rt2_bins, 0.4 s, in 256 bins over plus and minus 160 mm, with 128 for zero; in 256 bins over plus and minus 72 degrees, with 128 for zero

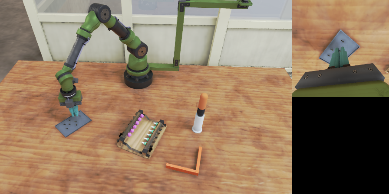R 332 -280 50, 0 0 -100, -15 99 0, 6. Camera 1109 109 884, -74 -4 -68, -6 100 0

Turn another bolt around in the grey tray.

0 124 120 119 128 128 193 255
